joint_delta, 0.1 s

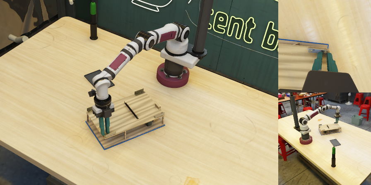R joints 6 67 41 -14 81 -95, 583 -24 88, 9 13 -99, 89 -45 2, 11. Camera 1498 624 1301, -66 -36 -66, -52 85 5

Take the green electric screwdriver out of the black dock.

R502496497497509496500
